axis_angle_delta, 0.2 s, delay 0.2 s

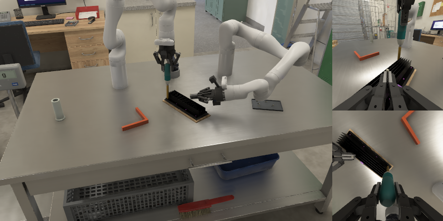R 315 -96 202, -1 0 -100, -39 -92 0, 31. L 424 19 80, -41 -89 -21, -91 42 0, 2. Camera 1579 -364 778, -82 17 -54, 21 98 -2

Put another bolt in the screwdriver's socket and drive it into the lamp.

right position: -0.1 0.0 -0.1; rotation: 1.00 -0.02 0.06 0.3; gripper: 0.0
left position: 0.0 0.0 -1.4; gripper: 0.0
